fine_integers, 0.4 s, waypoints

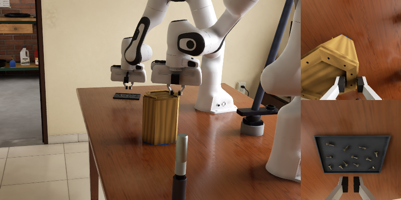R 430 -654 50, 0 0 -100, 95 -32 0, 10. L 375 21 209, -1 0 -100, -91 40 1, 21. Camera 859 1435 626, -25 -92 -29, -97 25 3
43030,-65353,5037,25524,18282,-21,959,37465,2116,20886,17109,-26280,-37,2128

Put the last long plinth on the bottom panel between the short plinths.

43038,-65341,5042,25524,18282,-22,980,37484,2122,21372,17127,-26273,-33,2991
